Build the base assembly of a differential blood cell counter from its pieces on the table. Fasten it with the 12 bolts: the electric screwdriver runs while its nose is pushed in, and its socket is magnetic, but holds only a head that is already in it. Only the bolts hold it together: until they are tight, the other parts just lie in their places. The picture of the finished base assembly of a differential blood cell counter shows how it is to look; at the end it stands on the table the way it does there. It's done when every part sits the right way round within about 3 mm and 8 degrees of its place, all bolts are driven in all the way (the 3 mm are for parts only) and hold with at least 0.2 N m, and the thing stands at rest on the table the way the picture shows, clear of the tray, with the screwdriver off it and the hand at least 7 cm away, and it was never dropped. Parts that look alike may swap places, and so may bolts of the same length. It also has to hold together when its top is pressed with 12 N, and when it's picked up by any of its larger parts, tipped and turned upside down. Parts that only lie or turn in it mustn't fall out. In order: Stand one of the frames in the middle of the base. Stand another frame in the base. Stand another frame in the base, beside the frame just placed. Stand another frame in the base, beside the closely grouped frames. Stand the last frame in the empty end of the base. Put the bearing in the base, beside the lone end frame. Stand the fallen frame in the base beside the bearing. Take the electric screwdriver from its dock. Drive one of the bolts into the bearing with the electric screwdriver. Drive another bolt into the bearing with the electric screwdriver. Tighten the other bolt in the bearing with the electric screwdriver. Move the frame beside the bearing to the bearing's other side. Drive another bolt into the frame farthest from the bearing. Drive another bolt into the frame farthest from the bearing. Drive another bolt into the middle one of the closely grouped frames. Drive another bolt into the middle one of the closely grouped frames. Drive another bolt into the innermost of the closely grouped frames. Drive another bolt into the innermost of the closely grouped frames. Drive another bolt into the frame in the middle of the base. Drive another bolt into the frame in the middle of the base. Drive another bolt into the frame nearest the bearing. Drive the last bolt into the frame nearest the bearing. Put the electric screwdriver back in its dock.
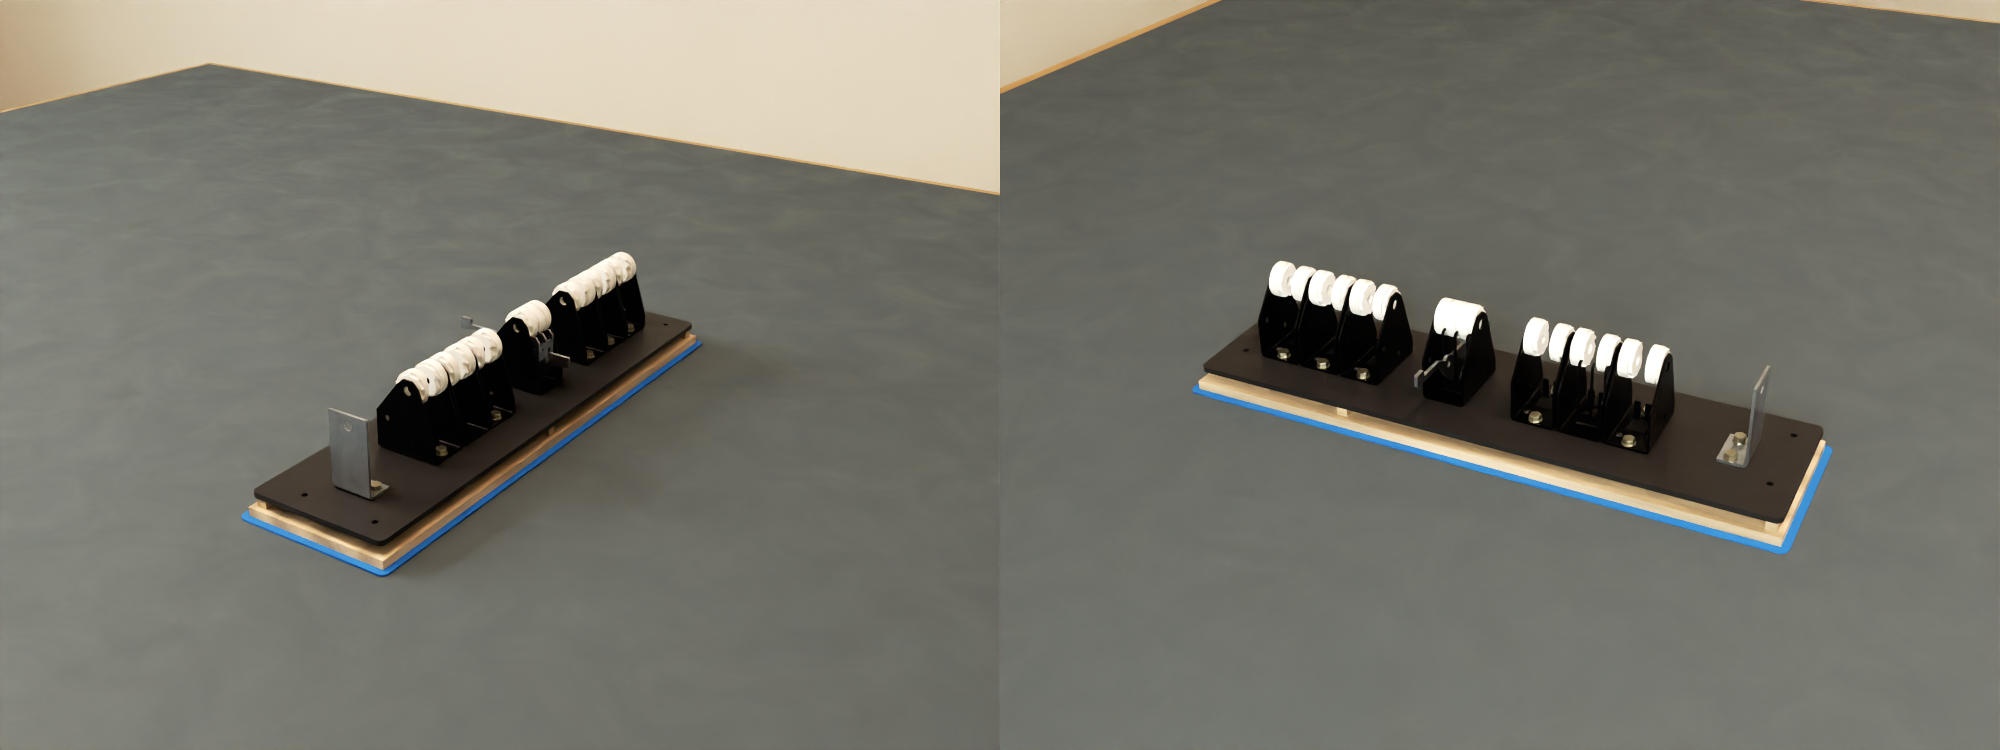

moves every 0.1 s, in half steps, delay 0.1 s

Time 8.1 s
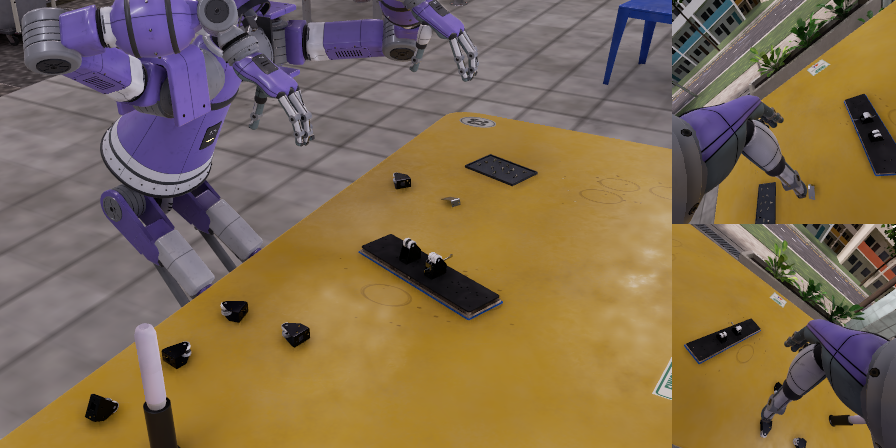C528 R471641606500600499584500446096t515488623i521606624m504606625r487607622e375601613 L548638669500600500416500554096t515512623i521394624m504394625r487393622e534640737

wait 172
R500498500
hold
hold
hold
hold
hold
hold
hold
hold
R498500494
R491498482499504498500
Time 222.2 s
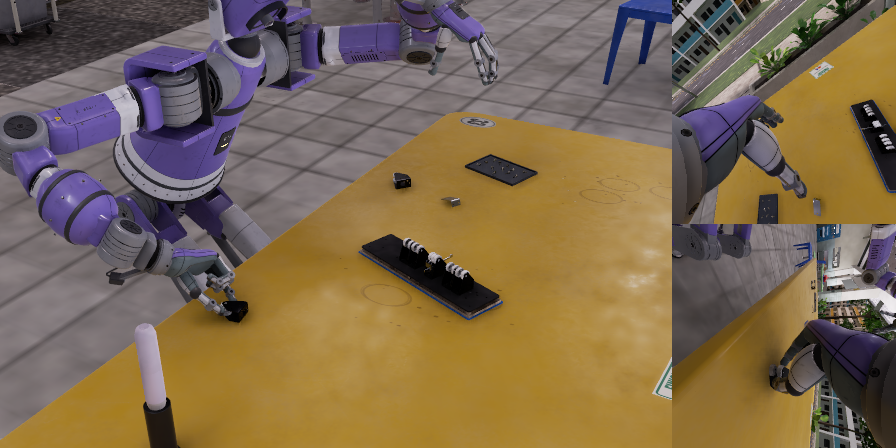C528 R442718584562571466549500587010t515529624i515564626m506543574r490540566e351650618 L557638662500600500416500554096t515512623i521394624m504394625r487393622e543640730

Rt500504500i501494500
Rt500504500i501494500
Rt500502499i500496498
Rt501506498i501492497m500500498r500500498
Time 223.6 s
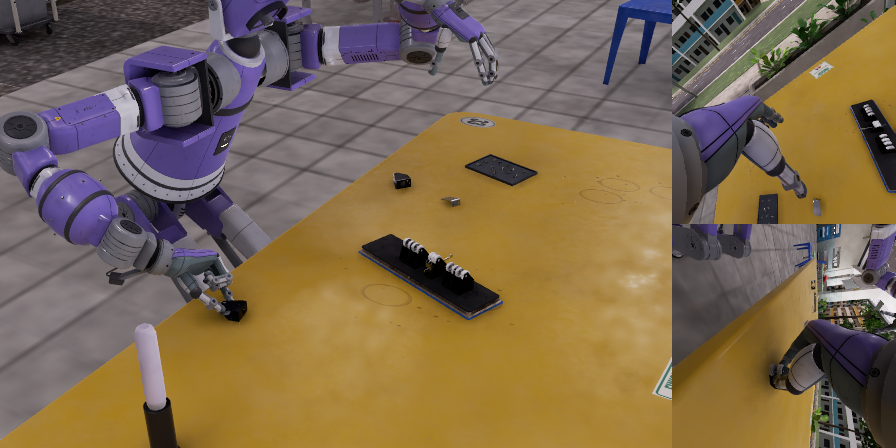C528 R442718584562571466549500587005t515531624i516559626m507544565r490541557e351650618 L557638662500600500416500554096t515512623i521394624m504394625r487393622e543640730

Rm500501498r500501498
hold
Rr499501499
hold
Rr500501500
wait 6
R500494500
R500478500498498501500
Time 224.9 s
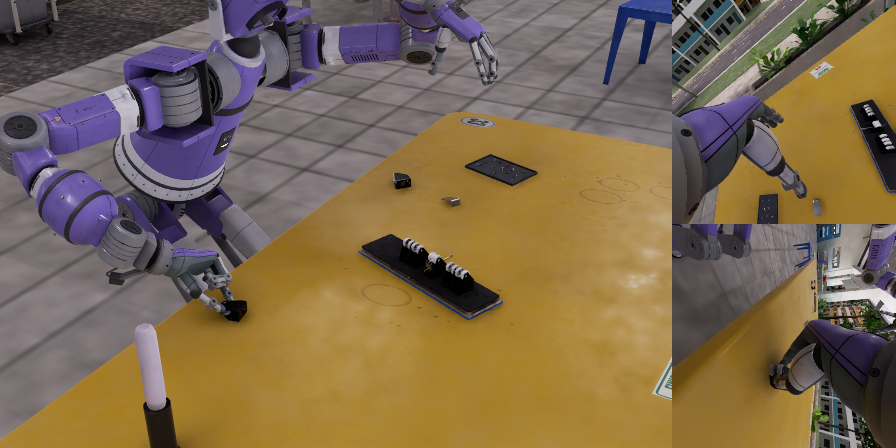C528 R442717584562571466549500587005t515532624i516559626m507545563r490543556e351650618 L557638662500600500416500554096t515512623i521394624m504394625r487393622e543640730

R508468498497490503500
R529468498494472510500
R549476497490454517500
R562486497487444522500
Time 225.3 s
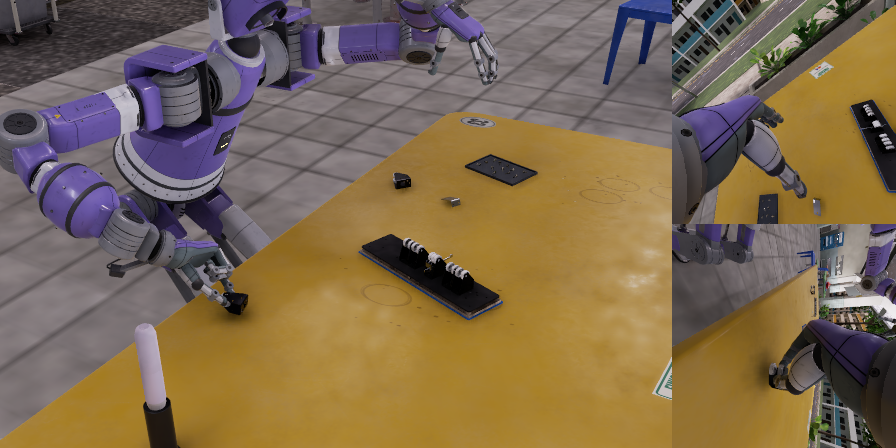C528 R446712584563573472536505593005t515532624i516559626m507545563r490543556e356648611 L557638662500600500416500554096t515512623i521394624m504394625r487393622e543640731

R568492498484440523500
R570494497480438524500
R570494499478438525500
R569494502476440525500
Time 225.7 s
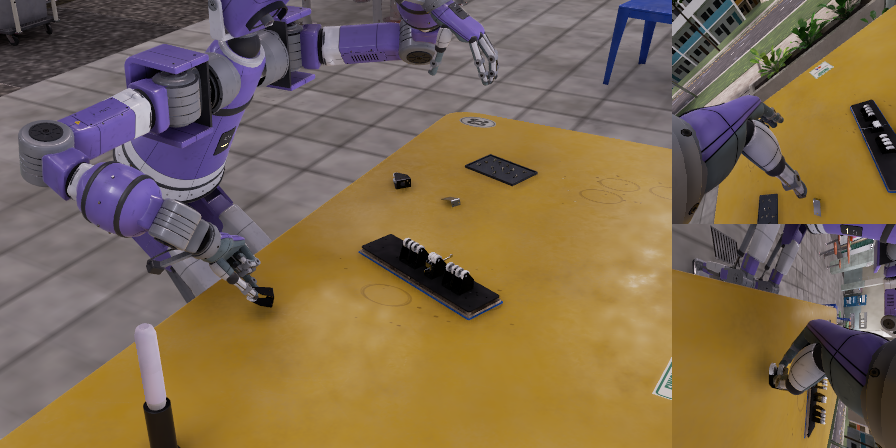C528 R459710584558580489492519598005t515532624i516559626m507545563r490543556e376648595 L557638662500600500416500554096t515512623i521394624m504394625r487393622e543640730

R569494502474442526500
R569494502470444525500e618490461
R569494504468444526500
R569494504465444524500
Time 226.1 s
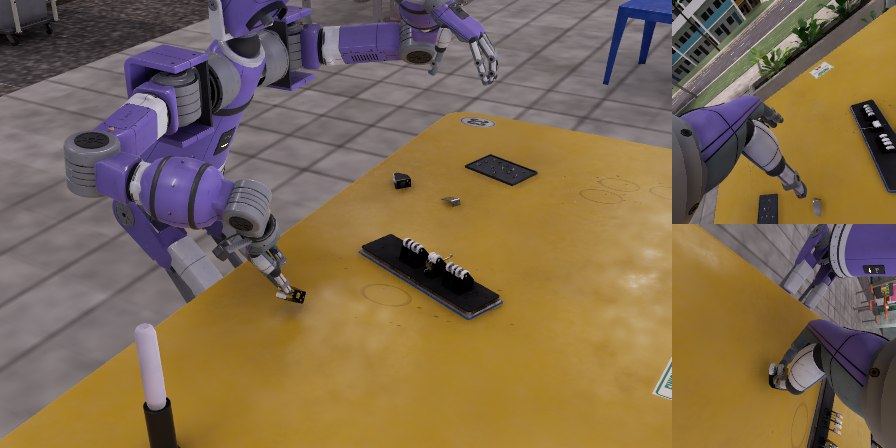C528 R473709584546589494449532580005t515532624i516559626m507545563r490543556e401647587 L557638662500600500416500554096t515512623i521394624m504394625r487393622e543640731

R568496504463446523500
R568494506458448522500e612480500
R568494506456448521500
R564496507455452519500
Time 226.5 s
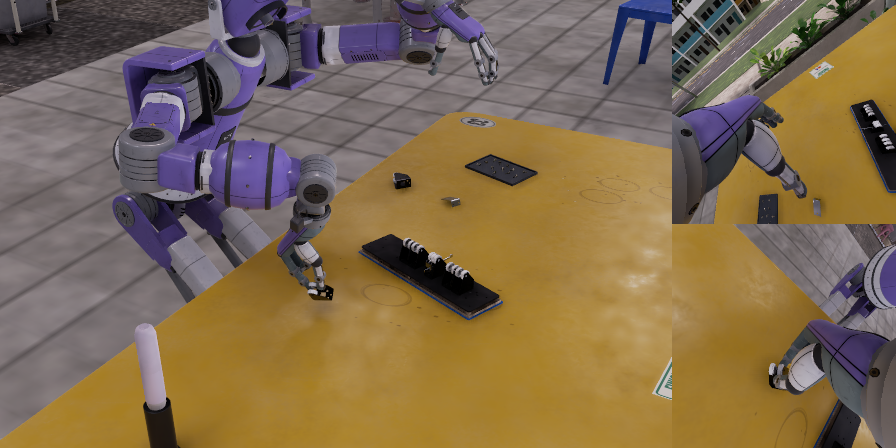C528 R487708585534593485419537545005t515532624i516559626m507545563r490543556e424643586 L557638662500600500416500554096t515512623i521394624m504394625r487393622e543640730

R562498508453452517500
R560498508450454516500
R562498508448452514500e587484530
R560500508449456510500 Le501498502
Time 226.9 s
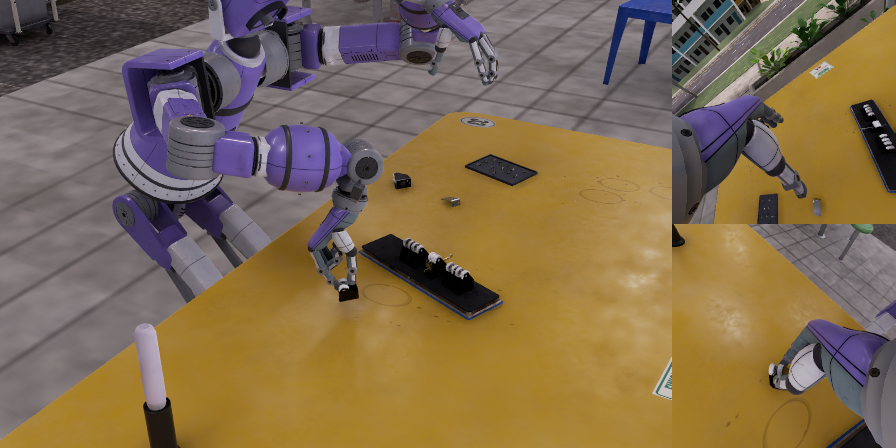C528 R502707585532587463406533496005t515532624i516559626m507545563r490543556e443641591 L557638662500600500416500554096t515512623i521394624m504394625r487393622e543640730

R558500507448458508500
R556496507450460506500i501491497
R545506506458466505500
R530516504472476504500
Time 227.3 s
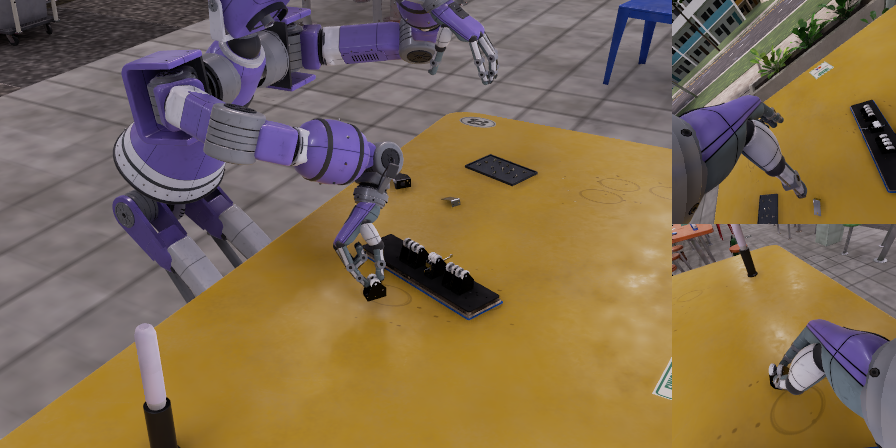C528 R512707586540574446410521463005t515532624i516559626m507545563r490543556e456639598 L557638662500600500416500554096t515512623i521394624m504394625r487393622e543640731

R515522502486488502500
hold
R500504500
R498502501500500500500
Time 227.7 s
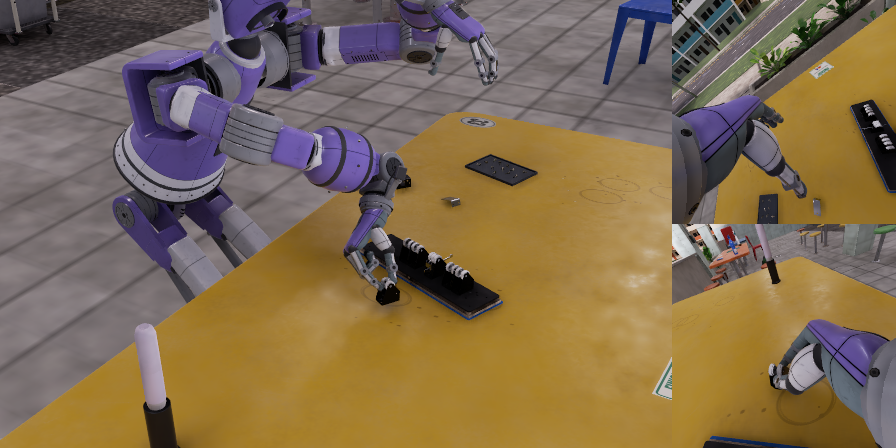C528 R516709586543570442413516454005t515532624i516559625m507545563r490543556e459641600 L557638662500600500416500554096t515512623i521394624m504394625r487393622e543640731

hold
R500500500
hold
hold
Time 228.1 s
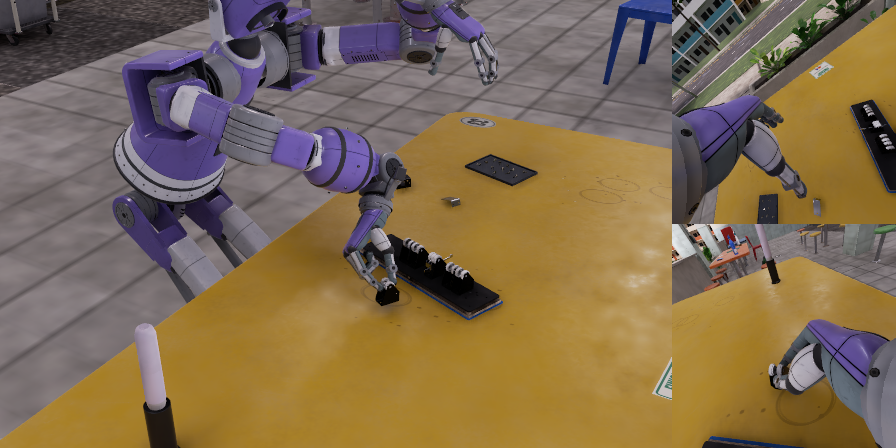C528 R515710586543569442413516454005t515532624i516559625m507545563r490543556e459641600 L557638662500600500416500554096t515512623i521394624m504394625r487393622e543640731

hold
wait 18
R500502500498498499500
R498506499496496495500
R497510497495494491500
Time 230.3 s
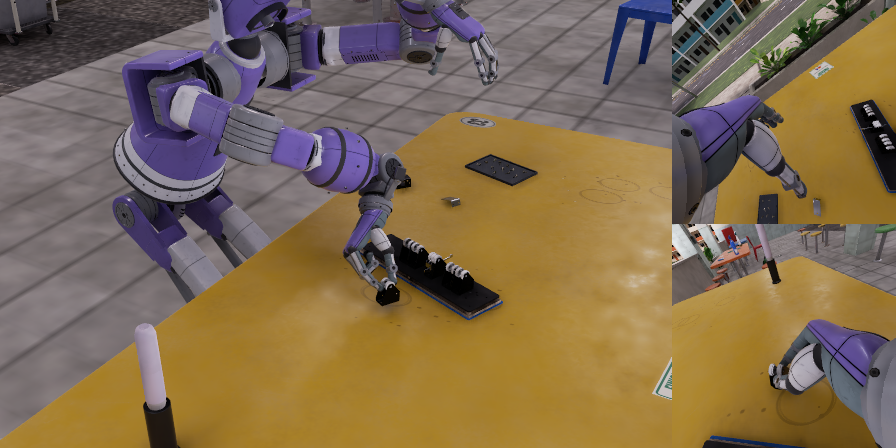C528 R515710586546567442414517452005t515532624i516559625m507545563r490543556e459641599 L557638662500600500416500554096t515512623i521394624m504394625r487393622e543640731

R497512497493492491500
R498512499493492491500
R498512501494494493500
R498510501
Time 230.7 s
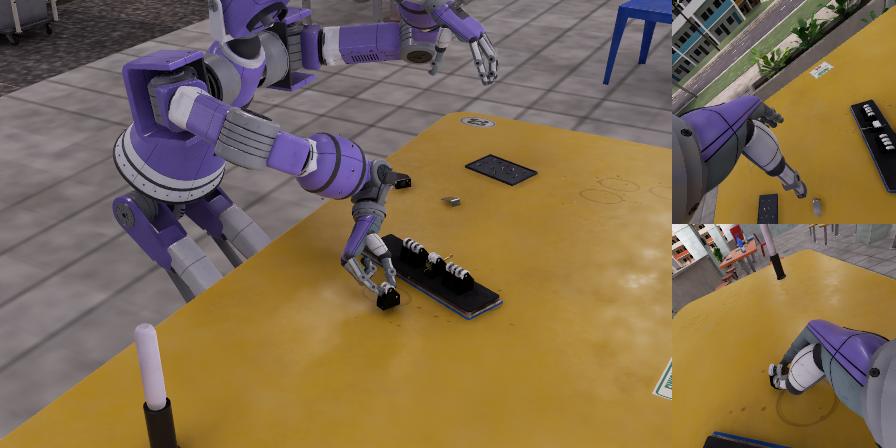C528 R515712586552563442417520447005t515532624i516559625m507545563r490543556e457643598 L557638662500600500416500554096t515512623i521394624m504394625r487393622e543640731

R498508501499498498500t501507498
R500504500
R500502500
R502502499
